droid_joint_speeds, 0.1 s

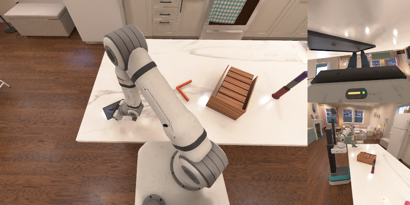R joints -42 52 129 149 56 -1, 389 420 28, 24 78 -57, -96 29 0, 12. Torso joints 502. Base. Head 0 58. Camera -7 150 759, 53 0 -85, 0 -100 0

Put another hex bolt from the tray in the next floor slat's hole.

[0.00, 0.07, -0.03, 0.01, 0.04, -0.03, 0.89, 0.000, 0.000, 0.000, 0.00, 0.00, 0.00]
